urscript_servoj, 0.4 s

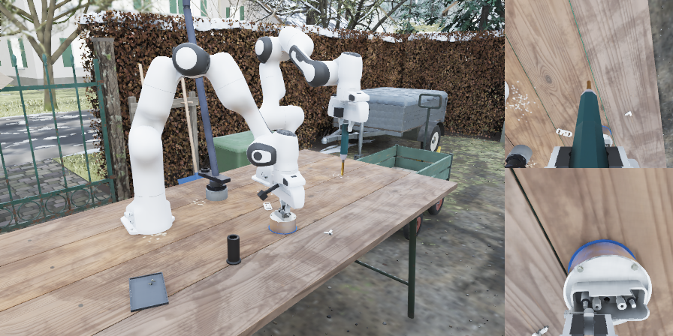R joints 64 19 -20 137 16 25 -39, 436 -23 850, 1 1 -100, -93 36 -1, 7. L joints 17 -26 -9 143 -4 63 -97, 461 305 1108, 0 -1 -100, 95 -31 0, 28. Camera 1232 -954 1387, -69 66 -30, 69 72 0
servoj([1.1136, 0.3383, -0.3484, 2.3832, 0.2718, 0.4341, -0.6735]) # right
rq_move(232) # right
servoj([0.2981, -0.4558, -0.1508, 2.4877, -0.0642, 1.1047, -1.6919]) # left
rq_move(166) # left

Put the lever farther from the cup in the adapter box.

servoj([1.0920, 0.3468, -0.3307, 2.3798, 0.2914, 0.4223, -0.7094]) # right
rq_move(255) # right
servoj([0.2980, -0.4568, -0.1506, 2.4860, -0.0642, 1.1072, -1.6918]) # left
rq_move(254) # left
